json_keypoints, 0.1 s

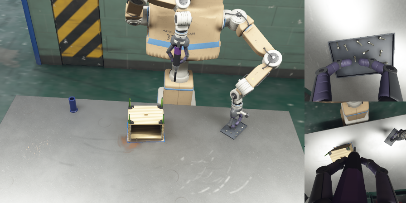R 292 -38 432, -1 -2 -100, 22 97 -2, 26, tips 0 -26 146, 0 17 146. L 319 332 3, 10 10 -99, 70 -71 0, 14, tips 0 15 130, 0 -15 131. Base. Camera 1726 -138 1416, -75 -1 -66, -4 100 3
{"right": {"points": [293.1, -35.0, 551.8, 286.9, -60.5, 432.4, 297.3, -15.2, 431.3], "thumb": [0.0, -25.8, 145.7], "index": [0.0, 17.3, 146.0]}, "left": {"points": [307.3, 319.8, 121.8, 330.8, 319.8, 2.9, 307.0, 343.7, 3.0], "thumb": [0.0, 15.3, 129.5], "index": [0.0, -15.0, 130.6]}, "base": [0.0, 0.0, 0.000]}

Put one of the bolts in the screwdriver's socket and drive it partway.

{"right": {"points": [293.1, -35.0, 553.1, 288.5, -53.3, 433.6, 295.5, -22.6, 432.8], "thumb": [0.0, 1.3, 135.4], "index": [0.0, -21.7, 121.0]}, "left": {"points": [307.1, 320.2, 120.5, 329.8, 321.0, 1.6, 307.7, 343.2, 1.7], "thumb": [0.0, 12.9, 130.1], "index": [0.0, -12.5, 130.6]}, "base": [0.0, 0.1, 0.000]}
